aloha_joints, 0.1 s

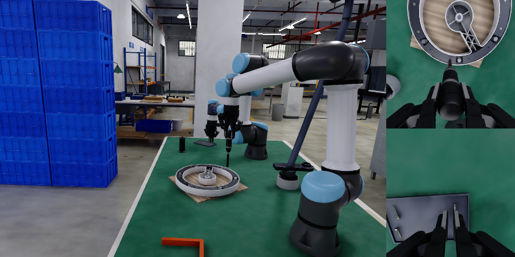R joints -61 0 141 141 90 -112, 343 -658 41, 0 0 -100, -77 64 0, 8. L joints 51 7 99 106 90 -79, 291 -77 234, 0 -1 -100, 77 -64 0, 29. Camera 462 1150 542, 1 -97 -23, -100 -2 3
[0.887, 0.129, 1.727, 1.856, 1.568, -1.376, 0.34, -1.069, 0.000, 2.468, 2.469, 1.566, -1.951, 0.09]

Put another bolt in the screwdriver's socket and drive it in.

[0.887, 0.128, 1.726, 1.854, 1.569, -1.376, 0.00, -1.062, -0.015, 2.472, 2.456, 1.565, -1.944, 0.11]
